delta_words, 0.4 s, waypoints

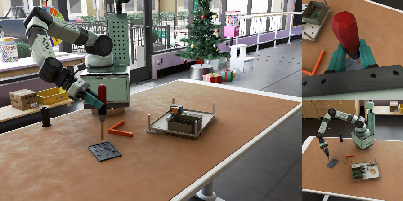R -204 353 1107, 80 60 -5, -5 -2 -100, 31. Camera 572, -1 30 95, 100 2 0

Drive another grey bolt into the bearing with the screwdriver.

R left 20 down 21 near 12 tipaway 1 cw 5 tipright 4 close 31
